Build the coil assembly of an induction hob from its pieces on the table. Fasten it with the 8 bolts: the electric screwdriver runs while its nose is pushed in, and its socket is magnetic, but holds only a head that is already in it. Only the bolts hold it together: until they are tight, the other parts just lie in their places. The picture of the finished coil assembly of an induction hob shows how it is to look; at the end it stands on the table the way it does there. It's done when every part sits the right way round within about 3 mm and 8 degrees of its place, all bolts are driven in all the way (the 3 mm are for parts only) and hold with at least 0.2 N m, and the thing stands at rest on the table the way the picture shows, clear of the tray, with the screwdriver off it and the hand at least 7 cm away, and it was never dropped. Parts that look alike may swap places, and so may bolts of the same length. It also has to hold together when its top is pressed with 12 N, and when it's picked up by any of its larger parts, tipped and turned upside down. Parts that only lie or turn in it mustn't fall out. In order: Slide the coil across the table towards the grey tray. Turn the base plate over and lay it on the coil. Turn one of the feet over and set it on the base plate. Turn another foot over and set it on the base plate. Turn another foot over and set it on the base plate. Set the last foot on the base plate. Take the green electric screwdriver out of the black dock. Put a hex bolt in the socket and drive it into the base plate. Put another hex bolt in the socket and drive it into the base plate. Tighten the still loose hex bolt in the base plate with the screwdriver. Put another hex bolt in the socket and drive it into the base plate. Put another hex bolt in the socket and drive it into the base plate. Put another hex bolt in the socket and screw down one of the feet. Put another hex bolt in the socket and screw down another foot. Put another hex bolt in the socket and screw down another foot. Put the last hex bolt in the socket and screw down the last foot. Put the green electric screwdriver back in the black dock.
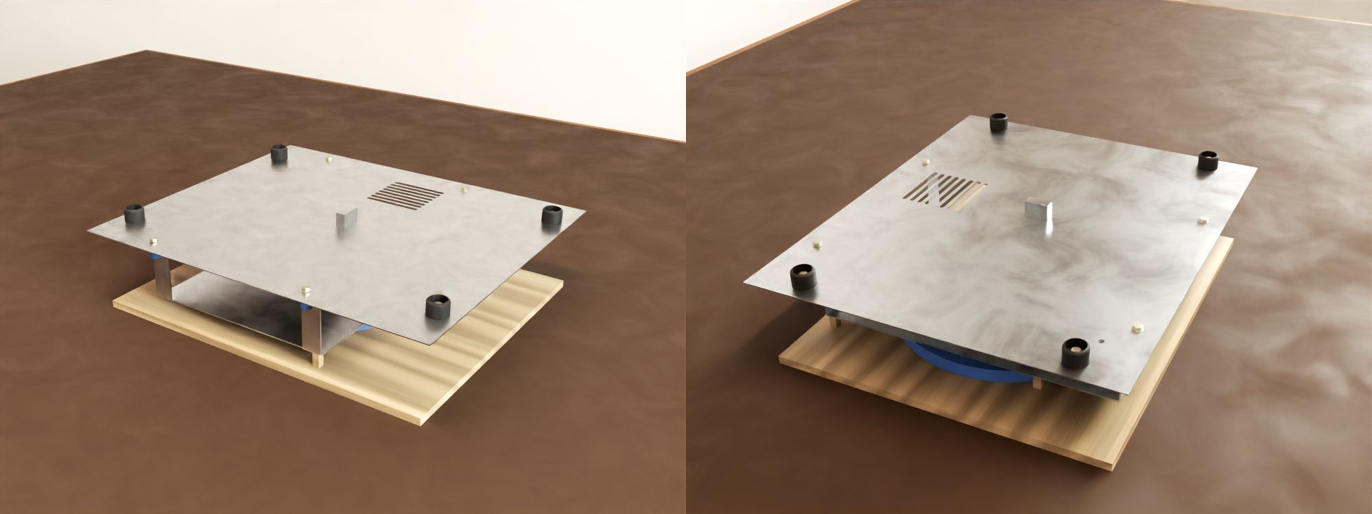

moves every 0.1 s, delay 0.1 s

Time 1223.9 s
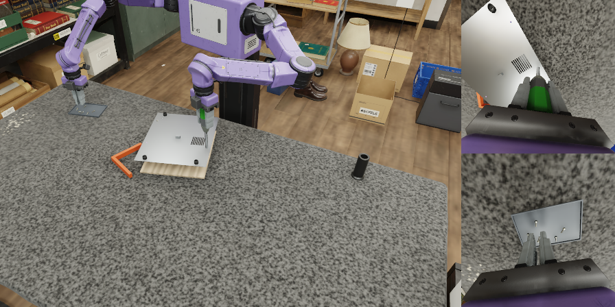C541 R335723588499600496598500482012e368623653 L483687501501600501568500427033e564644520

hold
hold
hold
hold
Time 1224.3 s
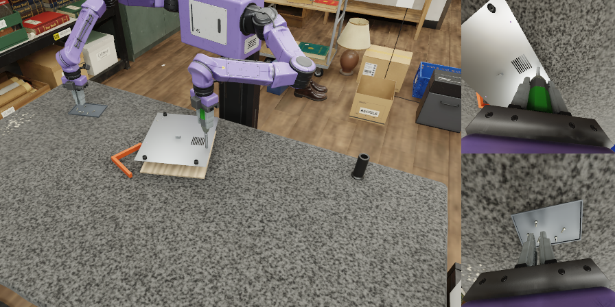C541 R335723588499600496598500482012e368623653 L483687501501600501568500427033e564644520

L499503499
hold
L500504499
hold
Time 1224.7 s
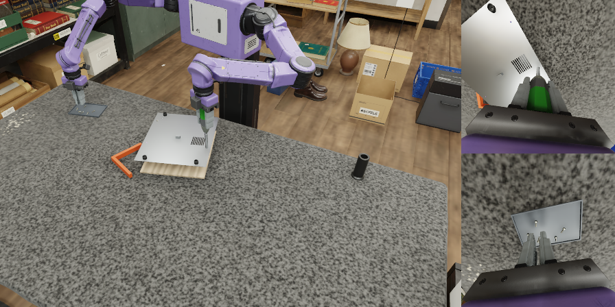C541 R335723588499600496598500482012e368623653 L483688501501600502568500427033e564644520

hold
L500503500
hold
hold
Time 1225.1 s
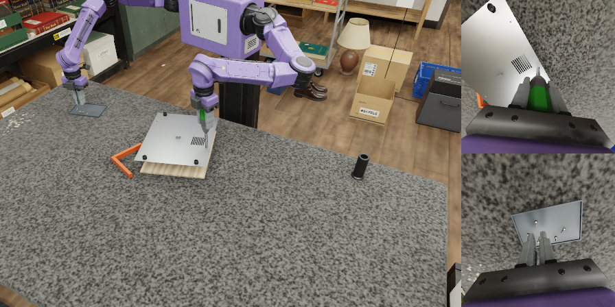C541 R335723588499600496598500482012e368623653 L483688501501600501568500427033e564645520

hold
hold
hold
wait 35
R500503500 L500501499
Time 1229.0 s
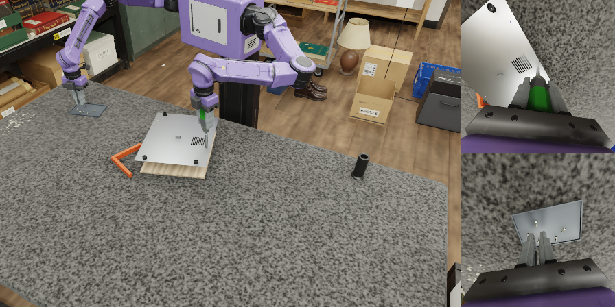C541 R335723588499600496598500482012e368623653 L483688501501600501568500427033e564644520

R501509502500499500500 L500497500
R501514504 L497491502
R501517505 L493486507
R500515504500499500500 L484481515
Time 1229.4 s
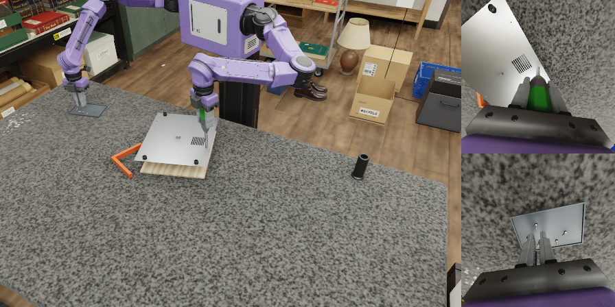C541 R335726589499600497598500482012e368624653 L483686501501600501568500427033e564644520

R500512504 L474482526e479497493
R500507502 L465486534
R500505500 L458489539
R500504500 L454490540e455497491
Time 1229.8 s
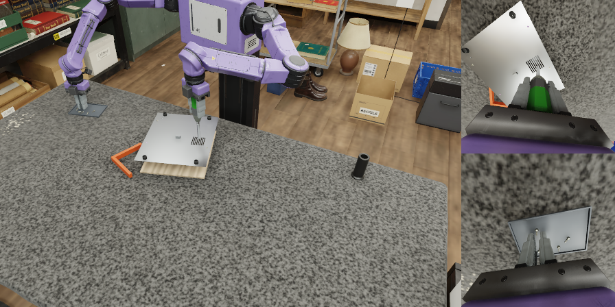C541 R335730590499600497599500483012e368626652 L474681511501600501568500427033e557642517

R500503500 L452490543
R500502501500500500496 L451490545e447497496
L450489546
R500501500500500500497 L450488546e444492503
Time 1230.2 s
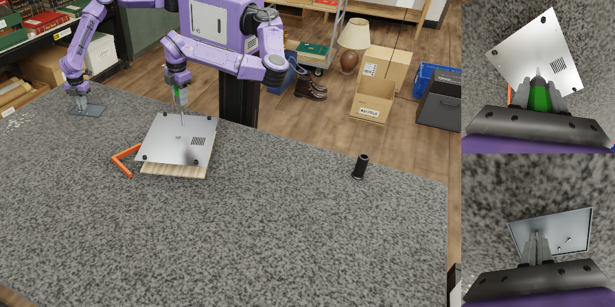C541 R335731590499600497599500483005e368627651 L457678526502600501568500427033e540641515

L449487546
L450488546e443490512
Re500502503 L451489545
R500501500499500500497 L452489544
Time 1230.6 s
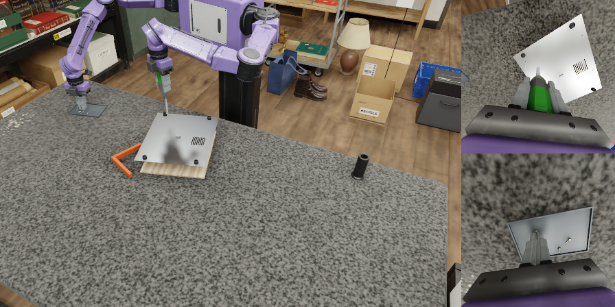C541 R335731590499600497599500483002e368627651 L440674542502600501568499427033e520637517

L452490545e447491524
L453490545
R500501501500500500500 L453490545e451491532
R500498501 L456490541
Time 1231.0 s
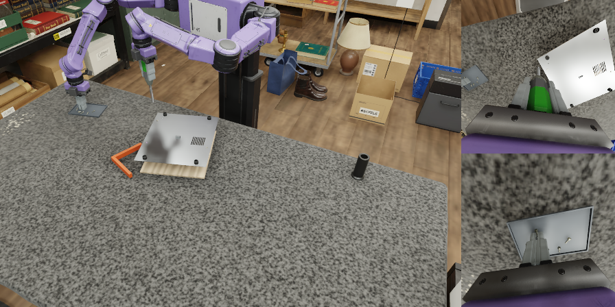C541 R335731590499600496599500483002e368627652 L423671557502600501568499427033e501633525

R500493500 L461490536e461492533
R500484499 L468492530
R500473499 L475493524
R505463499501503497500e500486513 L482494517
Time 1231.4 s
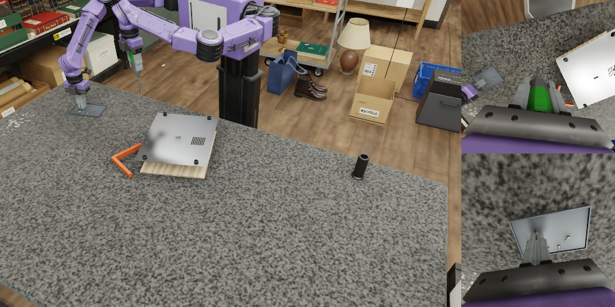C541 R335729590499600496599500483002e368626652 L411668569502600501568499427033e486629537

R512457500501509491500 L488496511
R522460500502516484500 L493497506
R531470499502523477500 L495497504
R537481498503527473500 L497498503
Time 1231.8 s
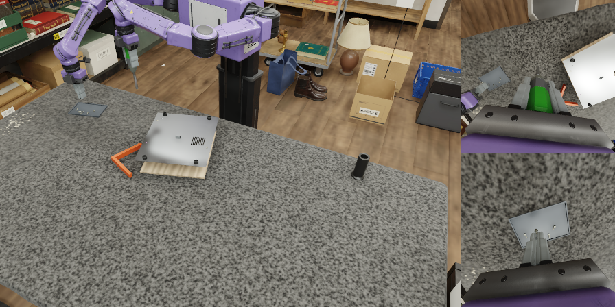C541 R340714590510599496595490471002e368621657 L406667574501600501568500427033e481628542

R540488498503529470500 L497498504
R540489498503529470500 L497498504
R539491498504529470500 L497498504
R538492498506528470500 L497498504
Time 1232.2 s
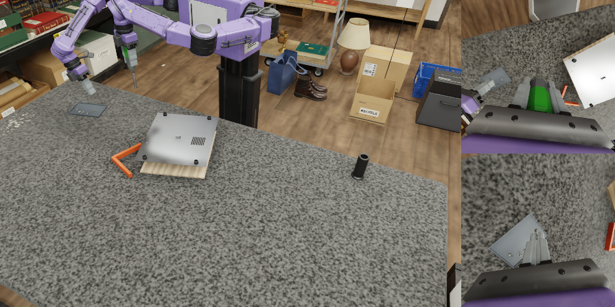C541 R353710589540591490572462441002e368621658 L404666576501600501568500427033e480627544

R538493497508527469500e499513504
R538494496509526469500 Le499503502
R537494496510526468500
R536494496510526468500
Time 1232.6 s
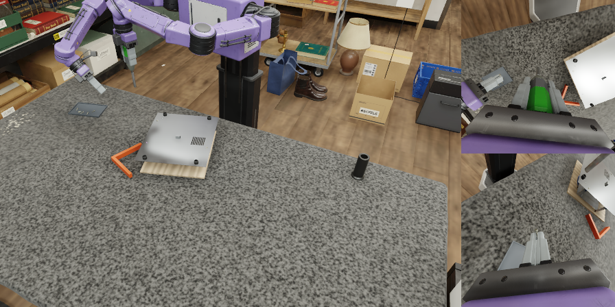C541 R366707588566573481532450420002e368624660 L404666576501600501568500427033e480627545

R535494496511526468500 L501499500
R535495496511524468500
R534495496512523468500
R534495496513522467500
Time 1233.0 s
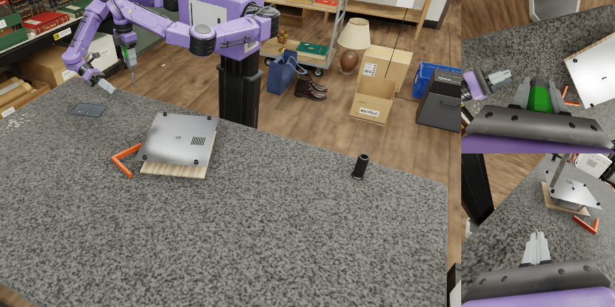C541 R378705586581548466488457411002e367628662 L404666576501600501568500427033e480628545

R532494496513522467500
R533494495513521468500
R534495492512520470500
R535496488510516475500
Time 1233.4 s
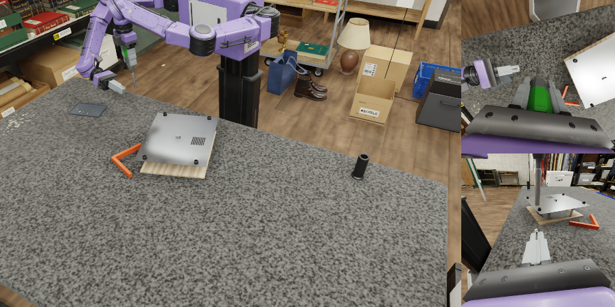C541 R390703584584522450452483414002e368632666 L404666576501600501568500427033e480628545

R533497485506510484500
R529498483503505492500
R522499486
R515500489
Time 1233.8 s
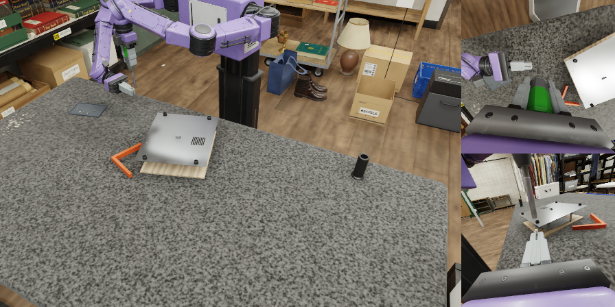C541 R401703579580510441441499420002e368635667 L404666576501600501568500427033e480628545

R510500492
R507500494
hold
hold
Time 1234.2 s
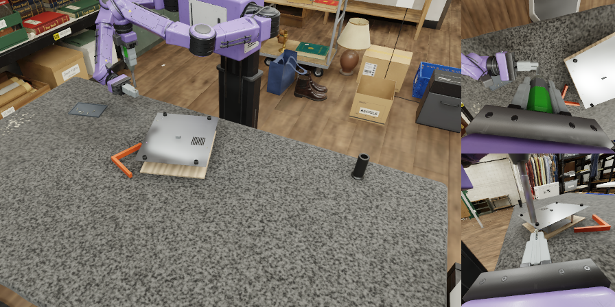C541 R404703576580510441440500420002e368635665 L404666576501600501568500427033e480628545

hold
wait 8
R500500500500500500509
hold
hold
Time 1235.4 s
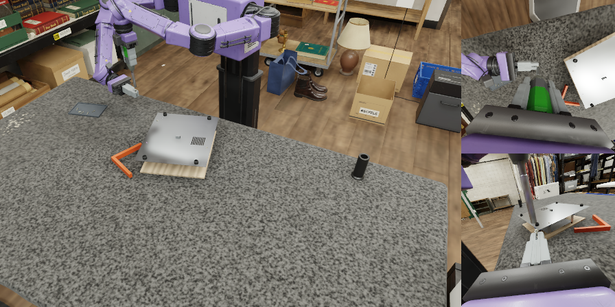C541 R404703576580510441440500420002e368635665 L404666576501600501568500427033e480628545

hold
hold
hold
R501499500
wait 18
L500500500
L500502500
L499504500500499500500
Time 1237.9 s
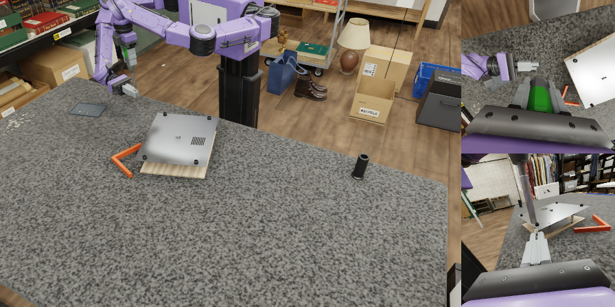C541 R404703576580510441440500420002e368635665 L404666576501600501568500427033e480628545

L499505500
L500505500
L500504500
L501503500
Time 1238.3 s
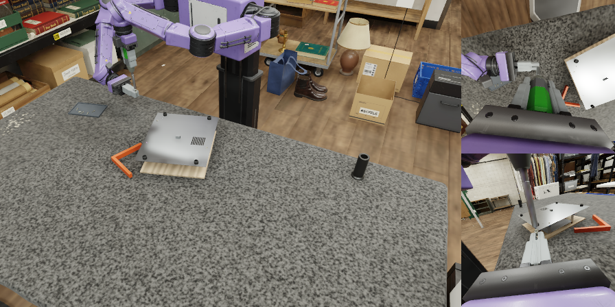C541 R404703576580510441440500420002e368635665 L403668576501600501569500427033e479629545

L500502500
L501502501
L500502500
L501502500
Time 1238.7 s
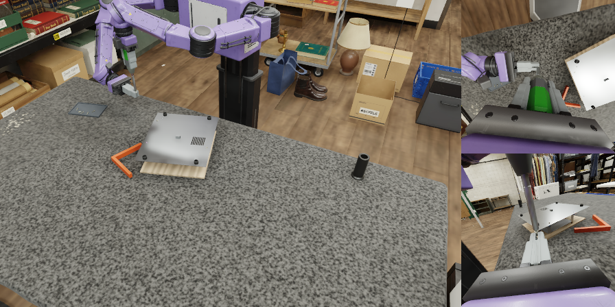C541 R404703576580510441440500420002e368635665 L403670576501600501569500427033e480630545

L501502500
L501503500
R500498500500500500509 L501503500
L500503501
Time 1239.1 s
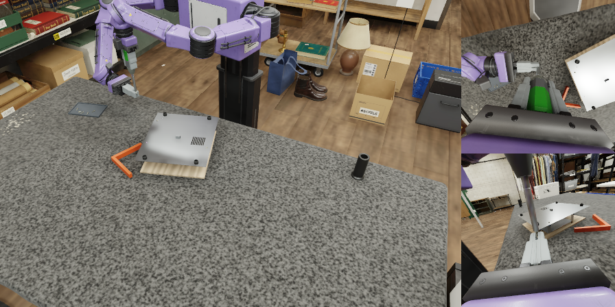C541 R404703576580510441440500420003e368635665 L404670576501600501569500427033e480630545

R500499500 L500503501
R501499500 L501503501
L501503500
R501498500 L501503500
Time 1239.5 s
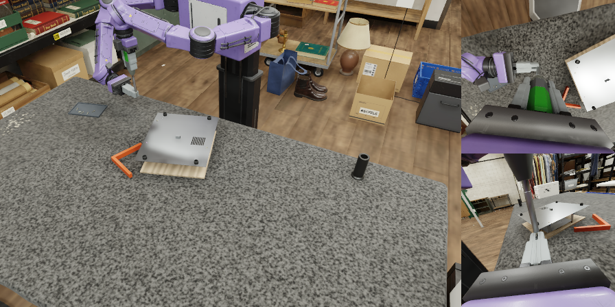C541 R404703576580511441440500420003e368635665 L404671576501600501569500427033e480630545

L501503499
L501503499
hold
L502502499
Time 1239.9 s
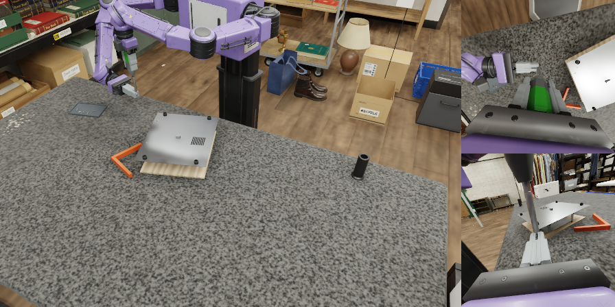C541 R404703576580511441440500420003e368635665 L404672576501600501569500427033e480631544

hold
L502502501
hold
L501501502
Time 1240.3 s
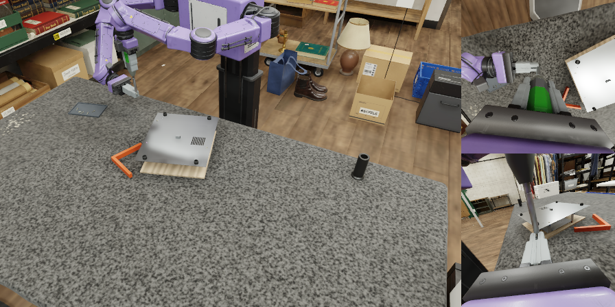C541 R404703576580511441440500420003e368635665 L404672576501600501569500427033e480631544

L500501502
L500501501
L500500500
L500499500
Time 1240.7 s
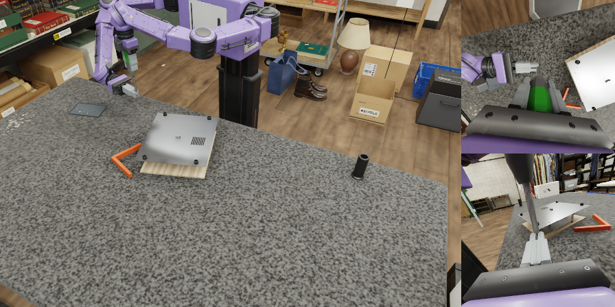C541 R404703576580511441441500420003e368635665 L404672576501600501569500428033e480631544

L500499500501500500500
hold
hold
L501500501
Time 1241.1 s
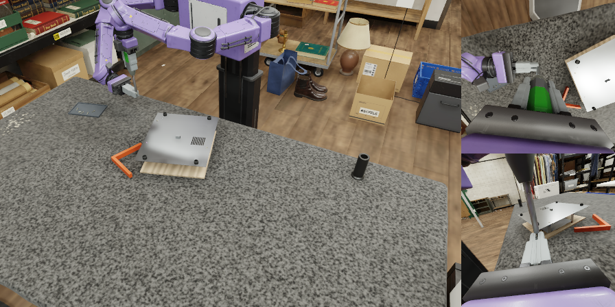C541 R404703576580511441440500420003e368635665 L404672576501600501569500427033e480630544

hold
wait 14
R501499500500500500514
R501499500500500500509
hold
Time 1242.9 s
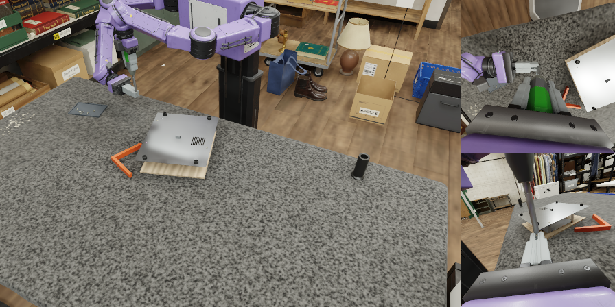C541 R404703576580511441441500420013e368635665 L404672576501600501569500427033e480630544

hold
hold
hold
R500500500
hold
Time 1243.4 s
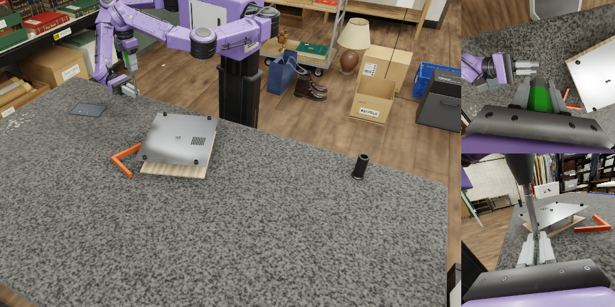C541 R404703576580511441441500420012e368635665 L404672576501600502569500427033e480631544

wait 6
L500498500
L500497500
R499500501 L500494500e499501501
R496500503 L501490500
R491500507 L507487497
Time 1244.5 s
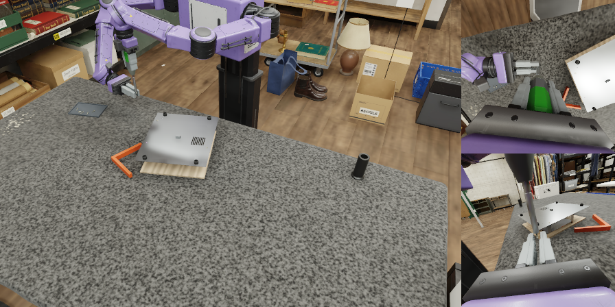C541 R404703576580511441441500420012e368635665 L404671576501600502569500427033e480630544

R485498511 L518487492
R481500515 L533491484e525497470
R478501517 L547495477
R477501515498498503503 L556497474e545502458
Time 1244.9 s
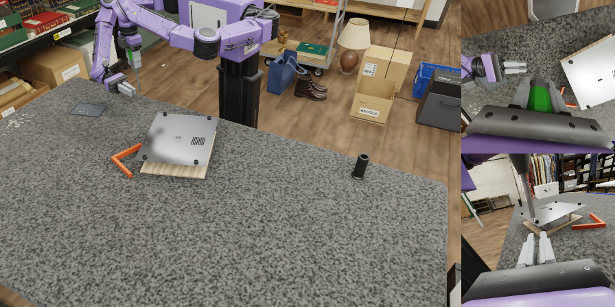C541 R399703580580511441440500420012e368636668 L411667573500600501569501427033e484629539

R478500510496494510500e500494498 L561499472
R477500504493490518497 L562500473e554503463
R474499500491486525500 L563500472
R470502499489483529500 L563503472e560506472
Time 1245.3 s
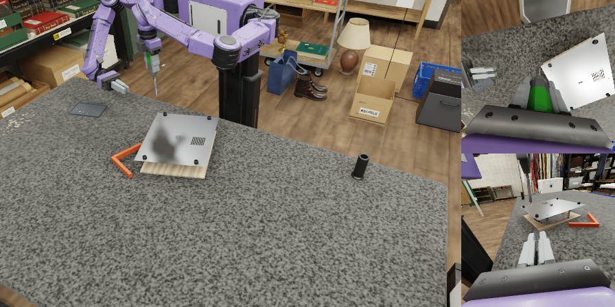C541 R390703583582519446447488416009e368634669 L431667563500600501569501427033e501629525

R466500499488482531500 L563504471
R464501500488481532500 L563506471e565508482
R463502500489480533500e499483484 L562507471
R463503500490479533500 L562509471
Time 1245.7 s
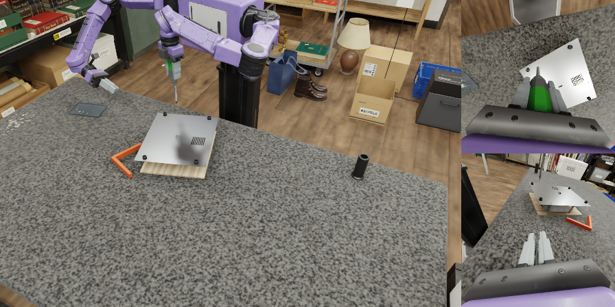C541 R378703583581543460477461411009e368631665 L453669553500600501569501427033e523632515

R462503499490478532500 L561511471e572510500
R461505500491477531500e500488483 L560513472
R460505499492476531500 L556511475
R459505500493475531500 L548508479
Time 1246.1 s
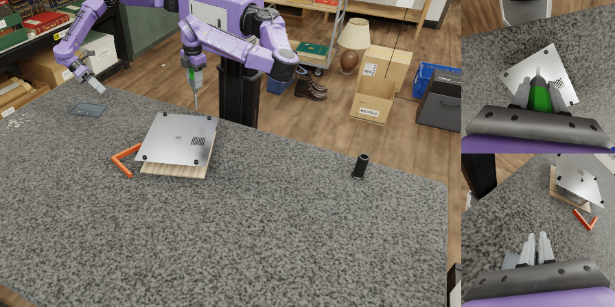C541 R365704583568568474518449416009e367625659 L474673543500600502569501427033e548636514

R459505499493475531500 L536505484
R459507499494475530500 L525504489
R458512500496474530500 L515504493
R456515500498473530500 L508504496
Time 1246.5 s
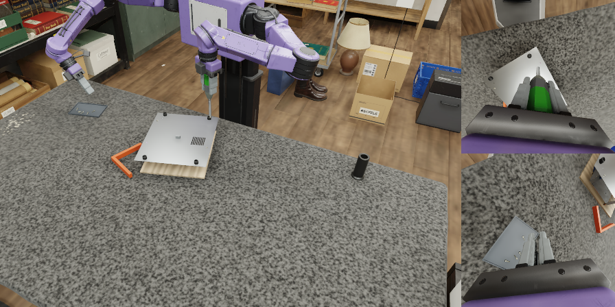C541 R351706583546588485559458432009e368622654 L486675537501600502569501427033e565635519

R455516499500473530500 L503504498e503505502
R457517498500474529500 L501504500
R460518498500475527500e501503491 L500504501
R468520499500479523500 L500504501
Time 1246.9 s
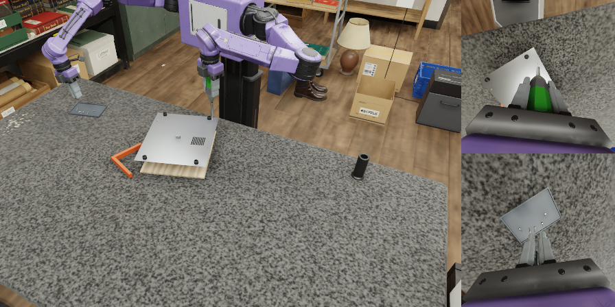C541 R335712583516599495588484456009e369621648 L487677536501600502569501427033e568637520

R479524499500486515500 L500504501
R490525500500493508500 L500504501
R497521500
R499514499
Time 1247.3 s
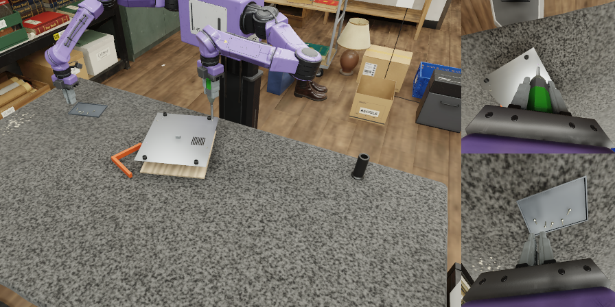C541 R328720583500600497596500471009e369623645 L487678537501600502569500427033e568637520

R500510500
R500506500
hold
hold
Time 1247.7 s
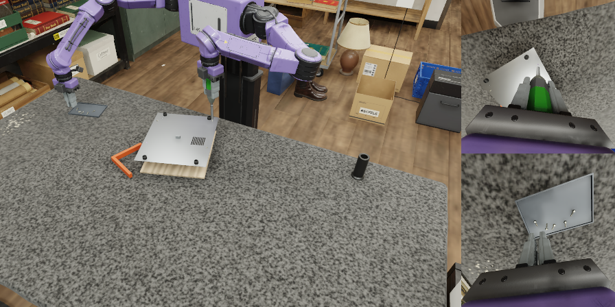C541 R328723583499600496596500472009e369625644 L487679537501600502569501427033e568637520

hold
hold
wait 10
L500501501
R500500500 L501503502
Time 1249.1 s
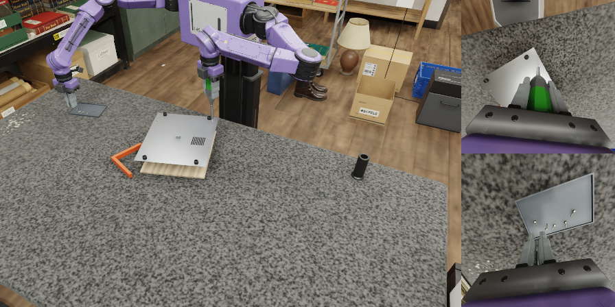C541 R328723583499600496596500471009e369626644 L487679537501600502569501427033e568637520

L502505502
L502506502
L501506501
L501506502
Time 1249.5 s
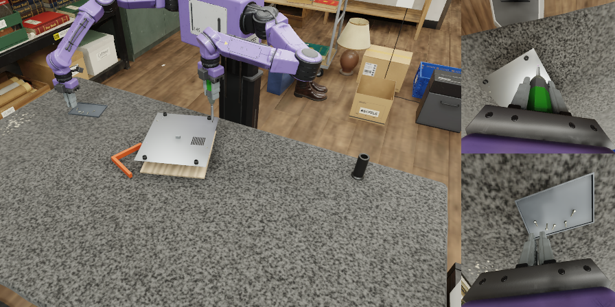C541 R327723583499600496596500471009e369626644 L487680537501600502569501427033e569638521

L500505501
L501505501e500506500
L500504500
hold
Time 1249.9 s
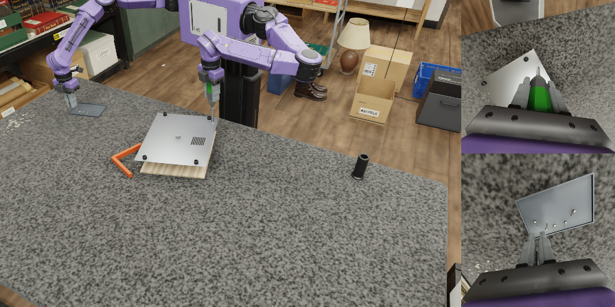C541 R328723583499600496596500471009e369626644 L488683537501600502569501428033e569639521

L500501500
L500501500
hold
L501501500
